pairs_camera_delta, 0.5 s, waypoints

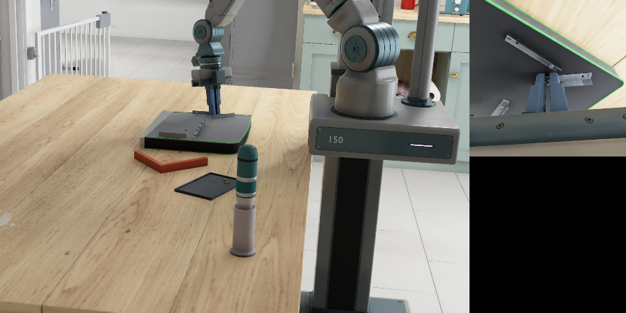R -57 -130 2230, 7 99 13, 81 -14 57, 5. Base. Camera 581, 4 -96 -29

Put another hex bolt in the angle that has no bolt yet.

position x=+0 y=+2 z=+1 rotation rx=+0.2 ry=+0.0 rz=+0.0 grip=-5 | base forward=+0 left=+0 turn_left=+0.0
